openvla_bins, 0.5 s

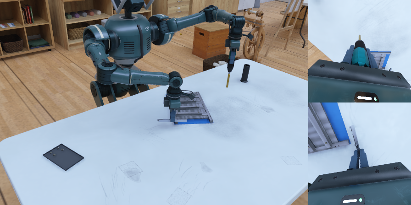R 88 78 1379, -2 86 50, 10 50 -86, 6. L 421 -232 1565, -2 86 51, -12 50 -86, 34. Base. Camera 1575, 3 -86 -50

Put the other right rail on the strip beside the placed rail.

154 70 181 128 128 128 0 128 128 128 128 128 128 1 128 128 128
